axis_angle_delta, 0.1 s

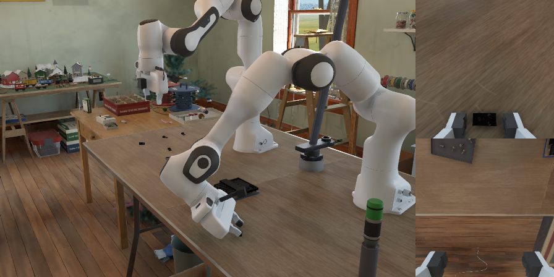R 585 -258 325, 0 0 -100, 0 100 0, 80. L 566 265 24, -57 51 -64, 67 75 0, 38. Camera 1202 1146 635, -50 -82 -30, -85 52 -2

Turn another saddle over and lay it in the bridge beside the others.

right position: 0.0 0.0 0.0
left position: 0.0 0.0 -0.6; gripper: 3.8
